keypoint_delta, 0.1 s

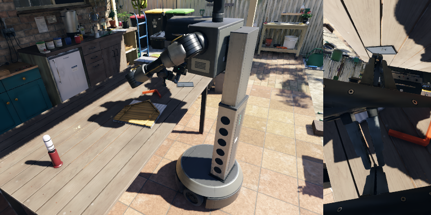R 93 661 1504, -35 84 -42, -77 0 64, 2. L 78 643 1486, 48 65 59, -77 0 63, 13. Base. Camera 767, -2 51 86, 100 4 0

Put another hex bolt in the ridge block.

R500500500496500502503500497 L504503503 B500500500
